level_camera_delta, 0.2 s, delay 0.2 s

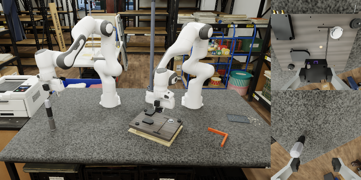R -526 586 1158, 10 100 1, 85 -8 -52, 65. L 162 711 1169, 0 100 0, 85 0 -53, 37. Camera 879, 0 44 90, 100 0 0

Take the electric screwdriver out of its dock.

R434516511497498510500 L537543564501500500463
